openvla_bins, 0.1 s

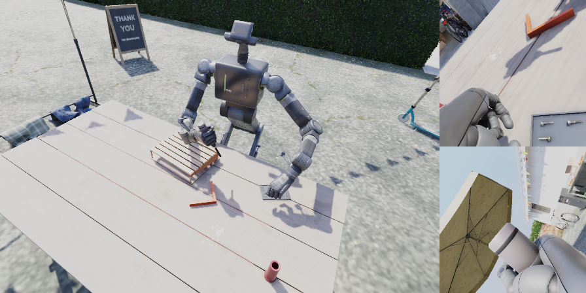R -7 -85 1064, 88 -39 -26, 0 55 -84, 0, tips 37 65 102, 20 35 72, 5 33 72, -9 29 69, -21 28 67. L 267 239 1132, -6 76 65, 84 -31 44, 7, tips 17 -31 106, 18 -63 107, 7 -43 74, -10 -41 66, -22 -39 59. Base. Camera 948, 5 -76 -65

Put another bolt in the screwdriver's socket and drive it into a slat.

128 128 128 128 128 128 0 128 128 128 128 128 128 128 128 128 128 128 128 128 128 128 127 129 131 127 128 129 19 128 128 128 128 128 128 128 128 128 128 128 128 128 128 128 128 128 128
